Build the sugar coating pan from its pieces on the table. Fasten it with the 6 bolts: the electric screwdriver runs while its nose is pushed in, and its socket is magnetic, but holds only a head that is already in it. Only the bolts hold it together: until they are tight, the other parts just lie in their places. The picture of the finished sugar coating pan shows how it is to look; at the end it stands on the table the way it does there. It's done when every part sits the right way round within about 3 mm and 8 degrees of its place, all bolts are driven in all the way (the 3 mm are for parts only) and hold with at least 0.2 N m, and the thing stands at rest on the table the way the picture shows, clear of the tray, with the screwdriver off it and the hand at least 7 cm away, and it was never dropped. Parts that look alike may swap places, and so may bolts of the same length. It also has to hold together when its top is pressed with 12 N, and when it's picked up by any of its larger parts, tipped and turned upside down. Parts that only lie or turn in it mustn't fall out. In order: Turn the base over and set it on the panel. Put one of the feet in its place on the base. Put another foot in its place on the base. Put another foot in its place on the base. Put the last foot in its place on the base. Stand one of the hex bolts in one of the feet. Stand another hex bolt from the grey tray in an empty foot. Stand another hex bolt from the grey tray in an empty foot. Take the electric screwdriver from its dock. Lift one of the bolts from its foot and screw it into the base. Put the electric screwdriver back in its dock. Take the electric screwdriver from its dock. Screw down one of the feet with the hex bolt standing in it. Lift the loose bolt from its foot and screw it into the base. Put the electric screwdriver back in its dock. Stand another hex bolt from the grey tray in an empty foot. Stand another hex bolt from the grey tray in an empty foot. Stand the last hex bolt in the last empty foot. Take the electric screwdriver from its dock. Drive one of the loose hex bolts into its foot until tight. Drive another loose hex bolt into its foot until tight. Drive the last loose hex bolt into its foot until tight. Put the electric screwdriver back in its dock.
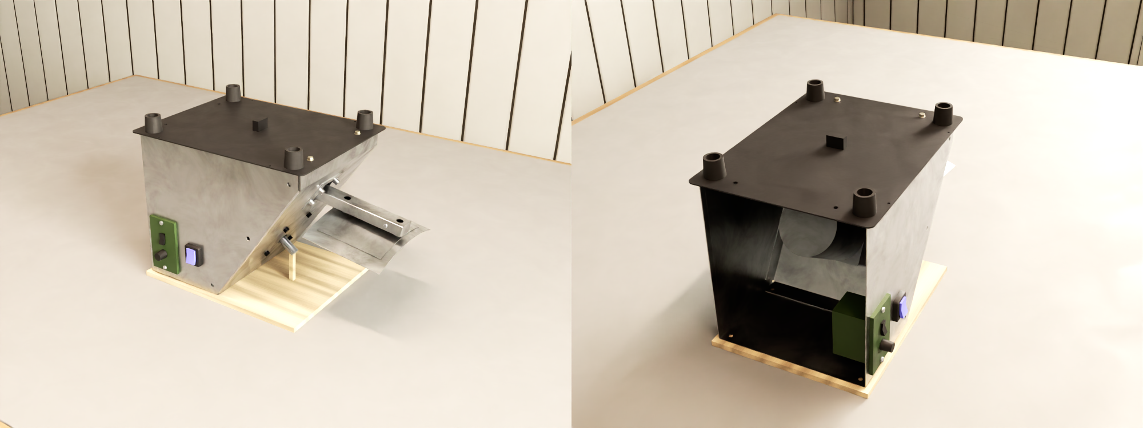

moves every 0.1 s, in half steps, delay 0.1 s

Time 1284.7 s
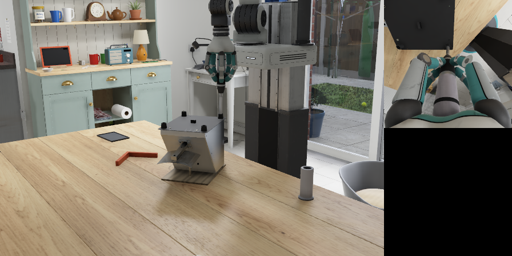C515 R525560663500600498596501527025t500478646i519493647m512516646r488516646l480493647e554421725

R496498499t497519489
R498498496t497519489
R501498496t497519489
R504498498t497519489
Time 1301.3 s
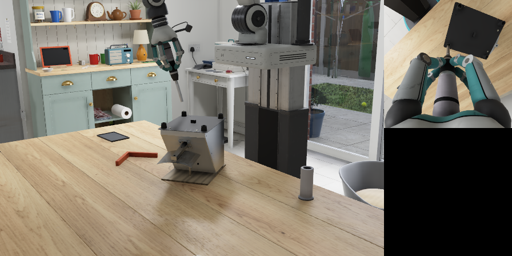C515 R479551678524597495415519451025t500479646i519493647m512516646r488516646l480493647e534425720

R484528509508532496500t498519489
R494520505504516501500t498519489
R498508503502506501500t498519489
R501500503t498519489
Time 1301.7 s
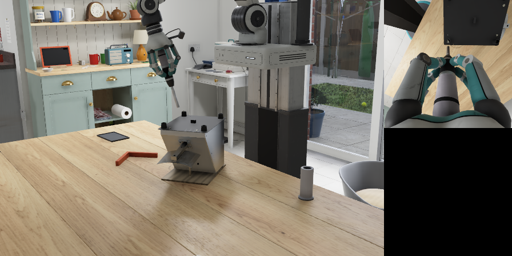C515 R476556679525597495407523472025t500479646i519493647m512516646r488516646l480493647e527428718

R499498504t498519489
Rt498519489
Rt498519489
Rt498519489l529508481
Rt498519489
Rt498519489
Rt498519489r515475481
Rt498519489
Rt498519489
Rt498519489
Rt498519489i473509483
Rt498519489
Rt498519489
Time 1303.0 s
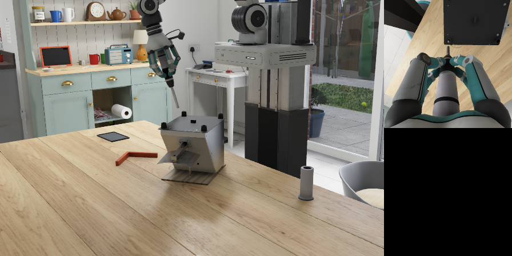C515 R475557679526597495407523472025t500479646i519493647m512516646r488516646l480493647e527428718

Rt498519489
Rt498519489
Rt498519489
Rt498519489m486482486
Rt498519489
Rt498519489
Rt498519489
Rt498519489
Rt498519489
Rt498519489
Rt498519489
Rt498519489
Rt498519489
Rt498519489i473508482
Rt498519489
Rt498519489
Rt498519489
Rt498519489
Rt498519489
Rt498519489r515476481
Rt498519489
Rt498519489
Rt498519489
Rt498519489
Rt498519489
Rt498519489
Rt498519490r515476482
Rt498519490
R503496502t498519489
R511500498498500499500t498519489
R519502496497500498500t497519489
R519506496t497519489
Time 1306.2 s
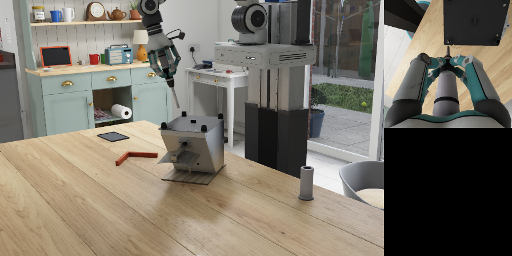C515 R476557678526596495407524472025t500479646i519493647m512516646r488516647l480493647e527428718

R514506497t497519489
Rt497519489
Rt497519489
Rt497519489
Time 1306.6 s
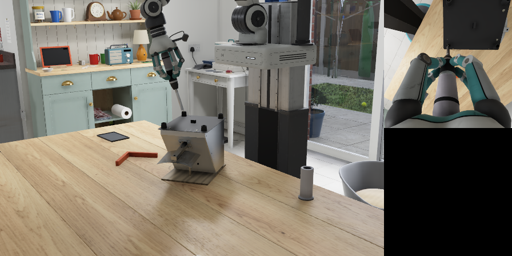C515 R479559677527596494407524472025t500479646i519493647m512516646r488516647l480493647e527428717

Rt497519489
Rt497519489
Rt497519489
Rt497519489
R502498504t497519489
Rt497519489
Rt497519489
R501498503t497519489i474508483
Rt497519489
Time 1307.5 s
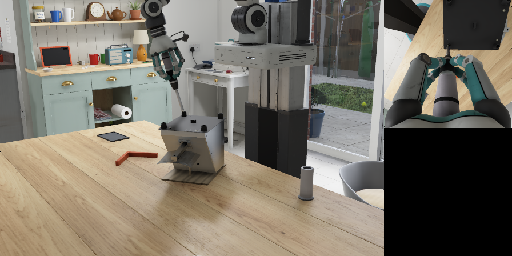C515 R479559678527596494407524472025t500479646i519493647m512516646r488516647l480493647e528428717

R501498503t497519489
R501498503t497519489
Rt497519489
R501498503t497519489
Rt497519489
Rt497519489
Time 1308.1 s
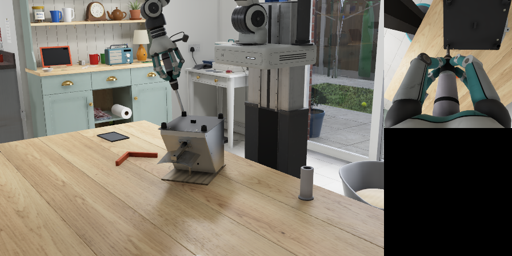C515 R479559678527596494407524472025t500479646i519493647m512516646r488516647l480493647e527428717

Rt497519489
Rt497519489
Rt497519489
Rt497519489
Rt497519489
Rt497519489
Rt497519489
Rt497519489
R501498503t497519489
Rt497519489
Rt497519489
Rt497519489
Rt497519489
Rt497519489
Rt497519489
Rt497519489
Rt497519489
Rt497519489
Rt497519489
Rt497519489
Rt497519489
R503496502t497519489
R504496501t497519489m487482486
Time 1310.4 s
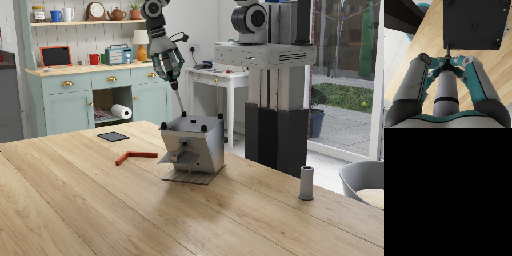C515 R479559678527596494407524472025t500479646i519493647m512516646r488516646l480493647e527428717

R504496501t497519489
R504498501t497519489
R506498502t497519489
R506498502t497519489r515475481
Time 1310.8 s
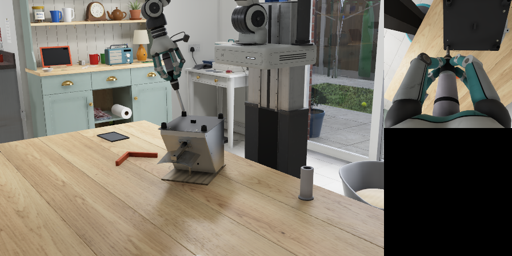C515 R480559677527596494407524472025t500479646i519493647m512516646r488516646l480493647e528428717

R506498502t497519489
Rt497519489
R503496502t497519489r515476482
R506496502t497519489
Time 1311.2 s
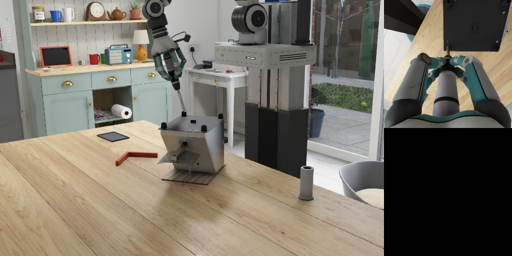C515 R481559677527596494407524472025t500479646i519493647m512516646r488516646l480493647e528428717

Rt497519489i474509483
R504498501t497519489
R503498502t497519489
Rt497519489
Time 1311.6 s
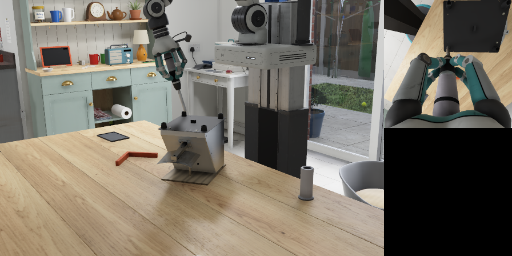C515 R482559677527596494407524472025t500479646i519494647m512516646r488516646l480493647e529428717

Rt497519489
Rt497519489
Rt497519489
Rt497519489
Rt497519489
Rt497519489
Rt497519489
Rt497519489
Rt497519489
Rt497519489
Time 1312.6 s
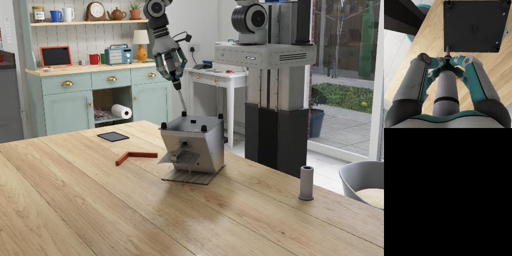C515 R482559677527596494407524472025t500479646i519494647m512516646r488516646l480493647e529428717

R501500503t497519489
Rt497519489
Rt497519489
Rt497519489
Rt497519489
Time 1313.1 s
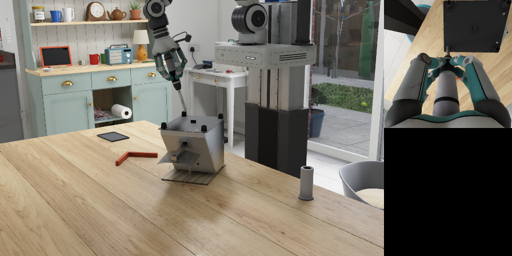C515 R482559677527596494407524472025t500479646i519494647m512516646r488516646l480493647e529428717

Rt497519489
Rt497519489
Rt497519489
Rt497519489l529507481
Rt497519489i474508483
Rt497519489
R501496503501500503500t497519488
R506494502501500506500t497519488
R514492500502500511500t497520489r515475481l529508481
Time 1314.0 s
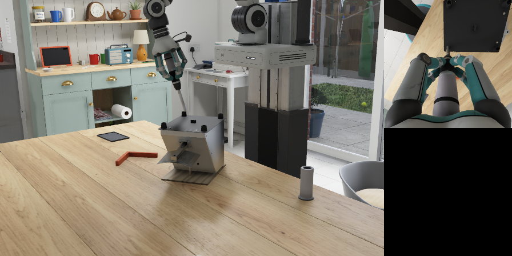C515 R482559677526596494407523472025t500479646i519493647m512516646r488516646l480493647e529428717

R521492497505500518500t497519489
R527492496505500521500t497519489r515476482
R527492496504500522500t497519489
R527492496505500521500t497519488
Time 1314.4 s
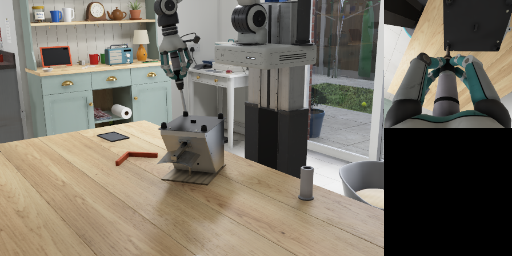C515 R486558676513599497405512472025t500479646i519493647m512516646r488516646l480493647e536425719

R524494497505500518500t497519488r515475481
R519496496503500514500t497519489m486482487
R514496497502500508500t497519489
Rt497519489
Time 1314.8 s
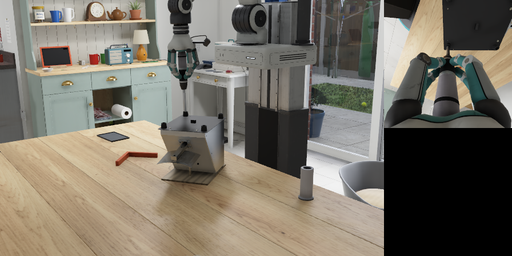C515 R491558675501600500404501472025t500479646i519493647m512516646r488516646l480493647e544423722

Rt497519489
Rt497519489
Rt497519489
Rt497519489
Rt497519489
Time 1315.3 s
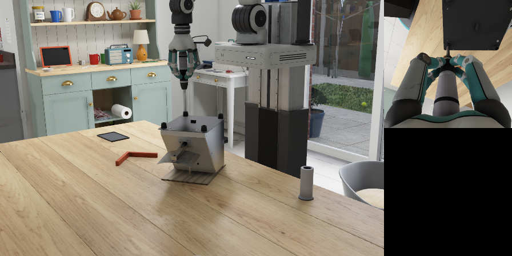C515 R491558675500600501404500472025t500479646i519493647m512516646r488516646l480493647e544423722

Rt497519489
Rt497519489
Rt497519489
R501498503500482500500t497519489
R501498503500458500500t497519489
R501498503499446502500t497519489
R501496503499442502500t497519489
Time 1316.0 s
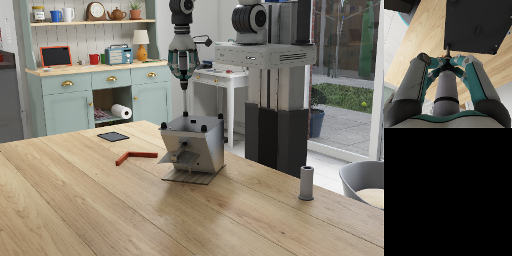C515 R491558675500600501409501458025t500479646i519493647m512516646r488516646l480493647e544423722

R501496503500446500500t497519489
R501498503500456500500t497519489
R501498503500488500500t497519489
R501496503500524500500t497519489r515476482
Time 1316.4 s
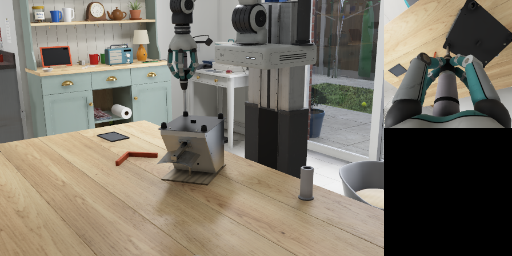C515 R491558674500600500433500426025t500479646i519493647m512516646r488516646l480493647e545423722

R501496503500552500500t497519489
R501498503500568500500t497519489
R501498503500574500500t497519489r515475481
R499498504500574500500t497519489
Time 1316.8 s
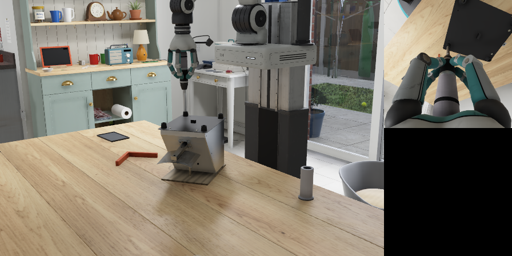C515 R491558674500600501412500452025t500479646i519493647m512516646r488516646l480493647e544423722

R499498504500574500500t497519489
R499496504500572500500t497519489
R499496504500564500500t497519489m486482486l529508480
R499498504499552502500t497519489
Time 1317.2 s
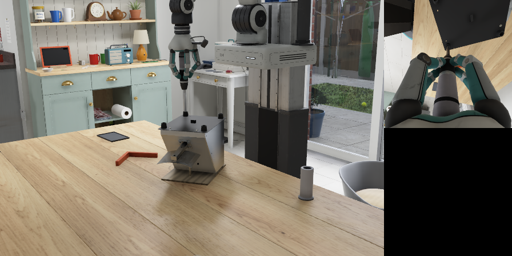C515 R491558675500600501401500512025t500479646i519493647m512516646r488516646l480493647e544423722

R502498504499518502500t497519489r515476482
R502496504500480500500t497519489
R501496503500456500500t497519489
R499496502500444500500t497519489
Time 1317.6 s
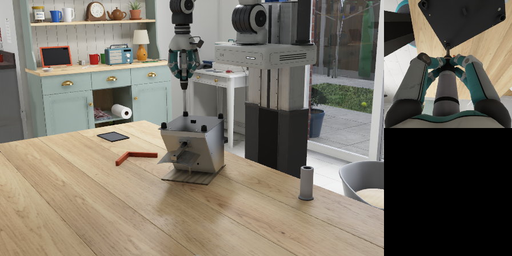C515 R491558675500600501402500520025t500479646i519493647m512516646r488516646l480493647e544423722

R500496500500442500500t497519489
R502496501500444500500t497519489
R501498503498462499500t497519489
Rt497519489
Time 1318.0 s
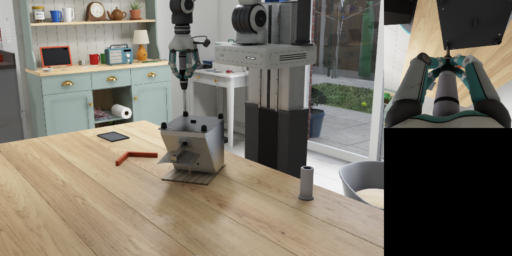C515 R491558674500600501402500479025t500479646i519493647m512516646r488516646l480493647e544423722

Rt497519489
R501496503t497519489
Rt497519489r515476481
Rt497519489
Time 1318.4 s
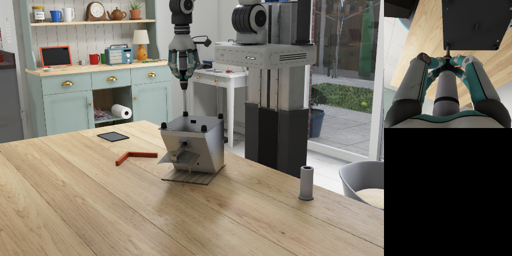C515 R491558675500600500404500473025t500479646i519493647m512516646r488516646l480493647e544423722

Rt497519489
Rt497519489
Rt497519489r515476482
R501496503500508500500t497519489
R501498503500530500500t497519489
R502498504500532500500t497519489
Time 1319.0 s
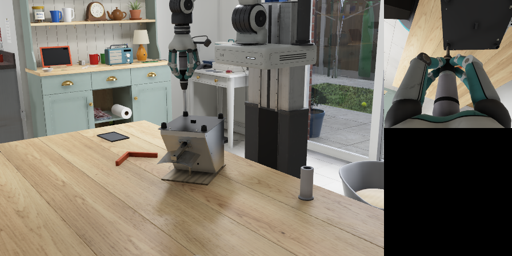C515 R491558674500600501402500478025t500479646i519493647m512516646r488516646l480493647e544423722

R502498504500500500500t497519489
R501498503500466500500t497519489
R501498503500450500500t497519489
R501496503499462502500t497519489m487482486
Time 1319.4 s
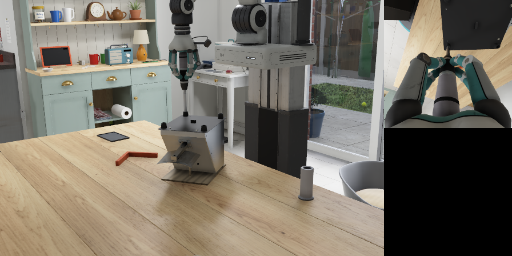C515 R491558675500600501404501472025t500479646i519493647m512516646r488516646l480493647e544423722

R501496503499500502500t497519489
R498496503500524500500t497519489l529509480
R498496503500520500500t497519489
Rt497519489
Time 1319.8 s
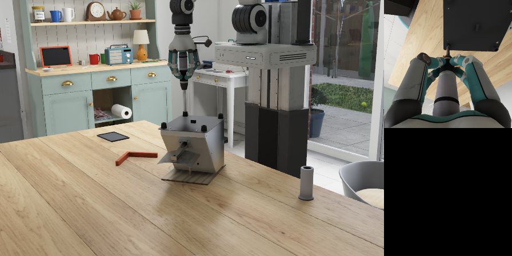C515 R491558675500600501404500471025t500479646i519493647m512516646r488516646l480493647e544423722

Rt497519489
Rt497519489l529508480
Rt497519489
Rt497519489
R501498503t497519489
Rt497519489
Rt497519489
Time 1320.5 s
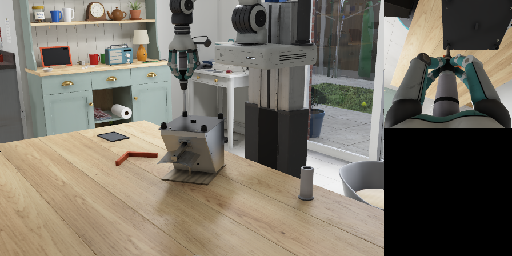C515 R491558674500600501404500473025t500479646i519493647m512516646r488516646l480493647e544423722

R501496503500518500500t497519489
R501496506500538500500t497519489
R499498504500520500500t497519489
R501498503500482500500t497519489
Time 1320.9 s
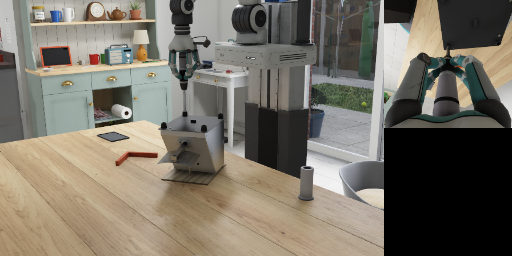C515 R491558675500600501401500486025t500479646i519493647m512516646r488516646l480493647e544423722

R501496503500456500500t497519489
R501496503500448500500t497519489
R501496503500478500500t497519489
R501496503498518499500t497519489
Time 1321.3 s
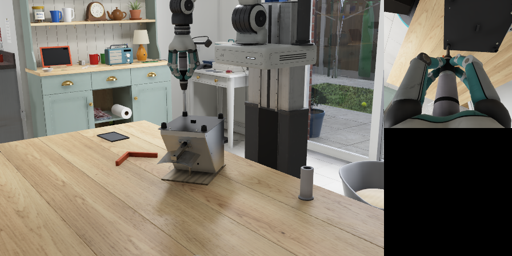C515 R491559675500600501407500463025t500479646i519493647m512516646r488516646l480493647e544423722

R501496503498526499500t497519489
R501496503500512500500t497519489
Rt497519489l530508480
Rt497519489
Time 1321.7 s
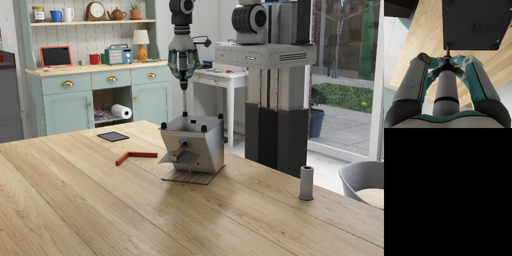C515 R491558675500600501404500472025t500479646i519493647m512516646r488516646l480493647e544423722

Rt497519489
Rt497519489
Rt497519489
Rt497519489
Rt497519489
Rt497519489
Rt497519489
Rt497519489
R501490503t497519489m486482486
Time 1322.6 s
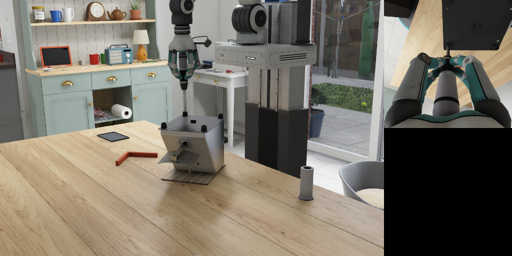C515 R491558674500600501404500472025t500479646i519493647m512516646r488516646l480493647e544423722

R501482503t497519489
R499476504t497519489
R499476504t497519490
R497482505t497519490
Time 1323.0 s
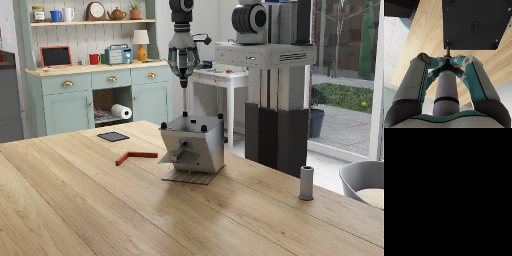C515 R491556675500600501404500472025t500479646i519493647m512516646r488516646l480493647e546422723

R492492504t497519489r516476481
R488498507t497519489
R486500507t497519489
R488498507t497519489
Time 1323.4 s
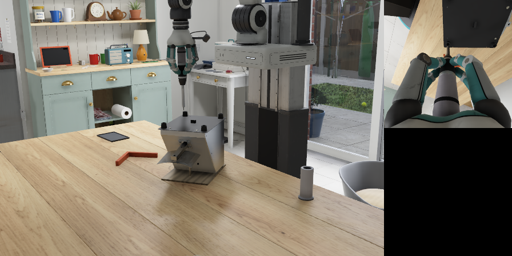C515 R489554675500600501404500472025t500479646i519493647m512516646r488516646l480493647e546422723

R492498504t497519489
R495496504t497519489
Rt497519489
R498496503t497519489
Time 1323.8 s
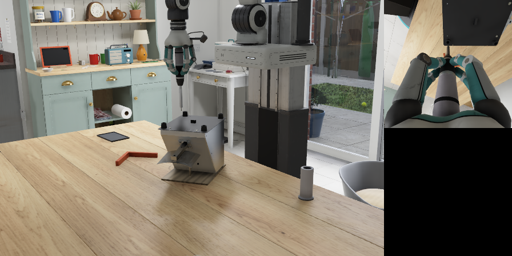C515 R487554676500600501404500472025t500479646i519493647m512516646r488516646l480493647e545423723

Rt497519489
Rt497519489
Rt497519489
Rt497519489r515476482
Rt497519489
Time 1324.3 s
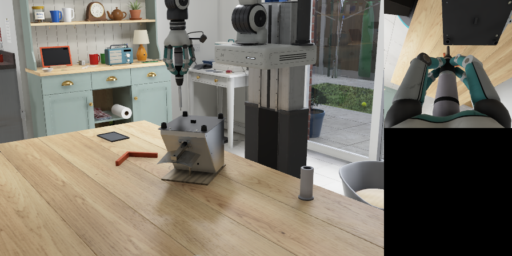C515 R487554676500600501404500472025t500479646i519493647m512516646r488516646l480493647e545423723

Rt497519489
Rt497519489r515475481
Rt497519489
Rt497519489
Rt497519489r515476482
Rt497519489
Rt497519489
Rt497519489
Rt497519489
Rt497519489
Rt497519489
Rt497519489
Rt497519489i473508483
Rt497519489
Rt497519489m487482487
Rt497519489
Rt497519489
Rt497519489
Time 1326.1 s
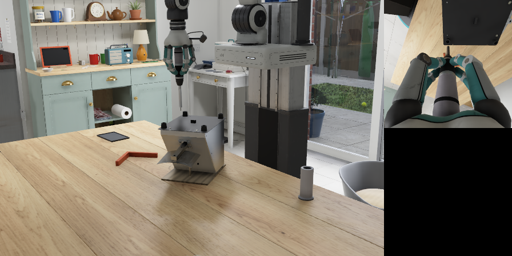C515 R487554676500600501404500472025t500479646i519493647m512516646r488516646l480493647e545423723

Rt497519489
Rt497519489
Rt497519489
Rt497519489
Rt497519489
Rt497519489
Rt497519489
Rt497519489
Rt497519489
Rt497519489
Rt497519489
Rt497519489m486482487
Rt497519489
Rt497519489
Rt497519489
Rt497519489
